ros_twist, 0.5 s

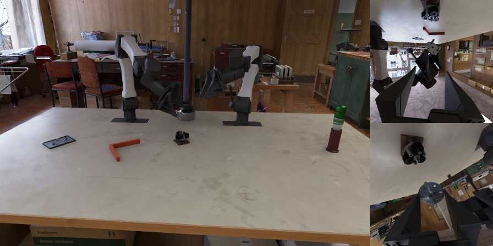R 325 -9 145, 16 82 -56, -88 37 30, 56. L 281 101 200, 35 -89 -30, 93 31 19, 68. Camera 1361 104 476, -94 -8 -35, -8 100 0

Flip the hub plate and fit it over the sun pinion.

right_twist: {linear: {x: -0.007, y: 0.010, z: -0.026}, angular: {x: -0.54, y: -0.23, z: 0.36}}
right_gripper: {position: 0.046}
left_twist: {linear: {x: -0.066, y: 0.040, z: -0.006}, angular: {x: 0.27, y: 0.52, z: 0.35}}
left_gripper: {position: 0.068}
